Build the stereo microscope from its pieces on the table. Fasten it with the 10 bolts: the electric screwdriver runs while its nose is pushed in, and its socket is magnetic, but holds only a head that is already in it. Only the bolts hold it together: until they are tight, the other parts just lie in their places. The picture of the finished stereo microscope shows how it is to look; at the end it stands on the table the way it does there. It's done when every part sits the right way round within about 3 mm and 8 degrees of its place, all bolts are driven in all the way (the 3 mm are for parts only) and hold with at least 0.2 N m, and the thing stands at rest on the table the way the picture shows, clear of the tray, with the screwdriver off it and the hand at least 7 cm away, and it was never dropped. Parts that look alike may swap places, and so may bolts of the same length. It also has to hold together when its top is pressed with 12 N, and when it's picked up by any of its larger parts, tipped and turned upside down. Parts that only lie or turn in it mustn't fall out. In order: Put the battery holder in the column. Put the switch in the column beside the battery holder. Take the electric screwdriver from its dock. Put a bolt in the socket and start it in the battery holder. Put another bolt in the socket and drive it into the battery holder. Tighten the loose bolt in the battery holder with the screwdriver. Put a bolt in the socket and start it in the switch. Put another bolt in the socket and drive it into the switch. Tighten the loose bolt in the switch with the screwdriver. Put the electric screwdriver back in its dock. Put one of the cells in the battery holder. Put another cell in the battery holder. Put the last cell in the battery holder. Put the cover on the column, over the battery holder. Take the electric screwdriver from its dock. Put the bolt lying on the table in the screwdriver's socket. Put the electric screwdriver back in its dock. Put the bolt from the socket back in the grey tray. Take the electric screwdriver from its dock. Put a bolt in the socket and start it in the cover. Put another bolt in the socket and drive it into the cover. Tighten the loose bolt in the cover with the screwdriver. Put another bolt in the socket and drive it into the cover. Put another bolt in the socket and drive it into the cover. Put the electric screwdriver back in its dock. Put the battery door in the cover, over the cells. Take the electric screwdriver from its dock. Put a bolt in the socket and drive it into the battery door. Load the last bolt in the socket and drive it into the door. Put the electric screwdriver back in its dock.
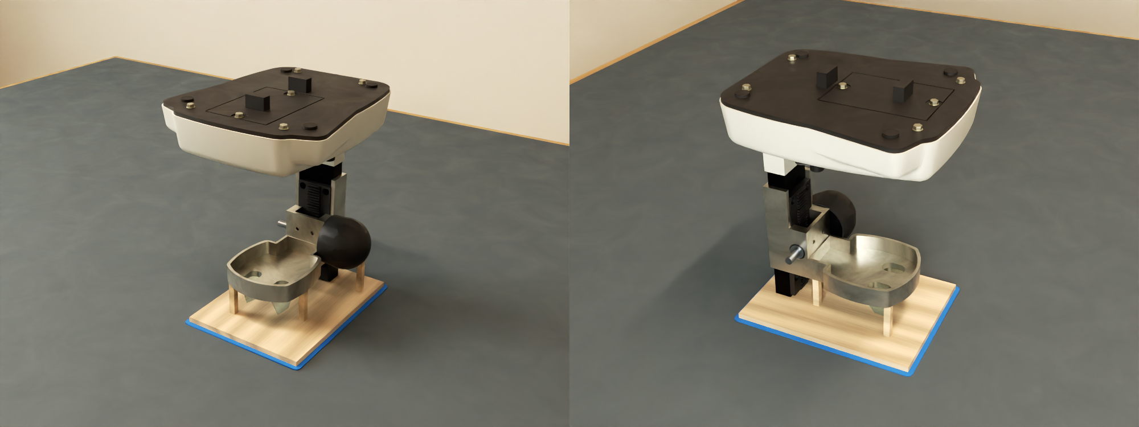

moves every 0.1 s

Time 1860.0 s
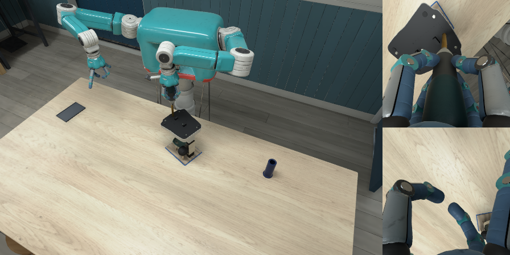C547 R382693520500600500595500470012t500487611i590500614m500513611r404500608e340638579 L474682471503600503421501561022t500517622i520500622m500482622r485500623e545638466

Lt501478486i468501479m503533476r530501479
L500499501t501478486i468501479m503533476r530501479
L500501501t501478486i468501479m503533476r530501479
L500502501t501478486i468501479m503533476r530501479
L501502501t501478487i468501479m503533476r530501479
L501503501t501478487i468501479m503533476r530501479
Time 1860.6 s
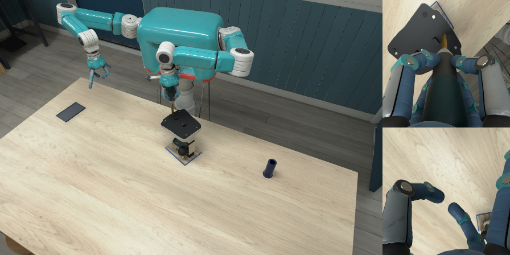C547 R382693520500600500595500470012t500487611i590500614m500513611r404500608e340638579 L474683471503600502421501561022t500517622i519500622m500482622r485500623e545638466

Lt501478487i468501479m503533476r530501479
Lt501478487i468501479m503533476r530501479
L500503501t501478487i468501479m503533476r530501479
Lt501478487i468501479m503533476r530501479
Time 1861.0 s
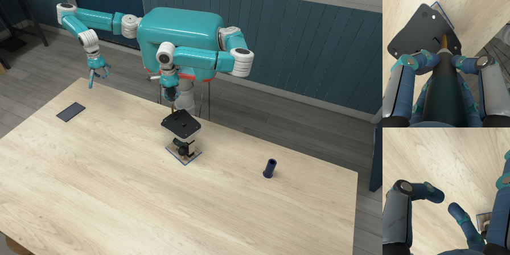C547 R382693520500600500595500470012t500487611i590500614m500513611r404500608e340638579 L474683471502600502421501561022t500517622i519500622m500482622r484500622e545638466

Lt501478487i468501479m503533476r530501479
L501503501t501478487i468501479m503533476r530501479
Lt501478487i468501479m503533476r530501479
Lt501478487i468501479m503533476r530501479
